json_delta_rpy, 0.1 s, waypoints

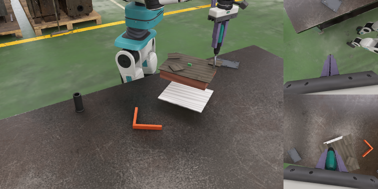R 556 -353 311, 0 0 -100, -56 -83 0, 27. L 399 391 264, 0 1 -100, -76 -65 0, 2. Base. Camera 673 -1458 802, -33 73 -59, 91 41 0

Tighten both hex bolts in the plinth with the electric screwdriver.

{"right": {"position": {"x": -0.7, "y": -3.3, "z": -3.1}, "rotation": {"roll": 0.1, "pitch": 0.0, "yaw": 38.7}, "grip": 0.00}, "left": {"position": {"x": 0.3, "y": -0.2, "z": -0.1}, "grip": 0.00}}
